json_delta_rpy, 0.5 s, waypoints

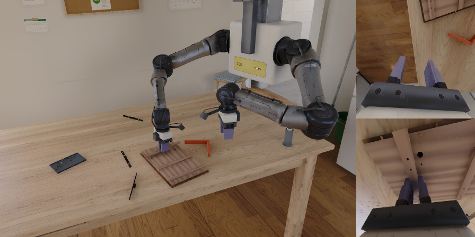R 552 -105 38, 2 0 -100, 4 100 0, 15. L 422 200 208, 0 -1 -100, -50 -87 0, 46. Base. Camera 1133 931 763, -49 -76 -43, -83 56 -4

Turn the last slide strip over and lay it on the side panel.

{"right": {"position": {"x": -0.3, "y": -2.4, "z": -10.5}, "rotation": {"roll": 0.0, "pitch": 1.0, "yaw": -0.1}, "grip": 0.00}, "left": {"position": {"x": 0.0, "y": 0.1, "z": 0.0}, "rotation": {"roll": 0.0, "pitch": 0.1, "yaw": 0.1}}, "base": {"forward": 0.0, "left": 0.1, "turn_left": 0.0}}
